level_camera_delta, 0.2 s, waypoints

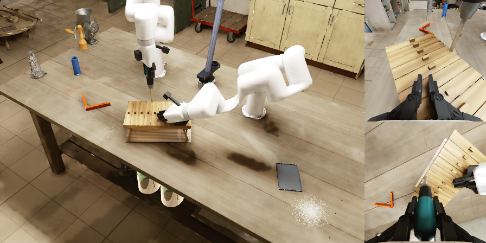R -148 833 1314, 3 100 2, 52 0 -85, 31. L -85 986 1189, -75 49 45, 51 0 86, 12. Camera 1126, 0 65 76, 100 0 0

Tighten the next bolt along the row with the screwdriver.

R500509501501500500469 L501506500500500499501
